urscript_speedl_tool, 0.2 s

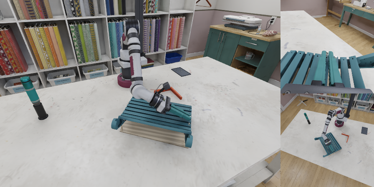R 207 448 483, 89 41 -21, -22 -2 -98, 6. Camera 564, 0 56 83, 100 0 0

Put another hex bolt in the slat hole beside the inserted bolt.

speedl(in_tool([-0.011, 0.000, 0.007, 0.00, 0.00, 0.00]), a=5)
rq_move(254)
